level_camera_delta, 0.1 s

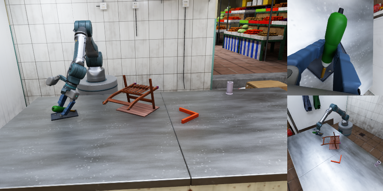R -486 483 1194, -47 86 -20, -83 -35 43, 25. Base. Camera 534, -1 32 95, 100 3 0

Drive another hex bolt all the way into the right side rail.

R519500496499481499475
